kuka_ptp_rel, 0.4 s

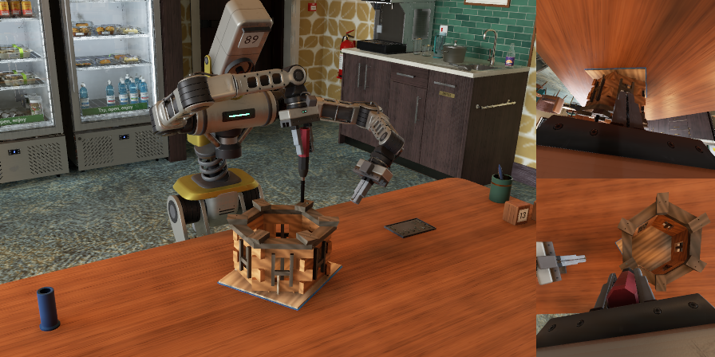R joints 116 7 -88 95 -81 90 -100, 402 57 344, 29 4 -96, 14 -99 0, 30. L joints 66 67 -72 99 117 -66 117, 442 225 171, 5 -65 -76, 100 8 0, 2. Torso joints 395. Base. Camera 1688 -857 827, -80 49 -34, 52 85 1

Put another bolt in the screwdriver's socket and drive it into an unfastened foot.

R: PTP_REL {A1 -1.05, A2 3.61, A3 2.80, A4 -0.49, A5 0.55, A6 -2.97, A7 1.21}
R: GRIP(0.0)
L: GRIP(0.0)
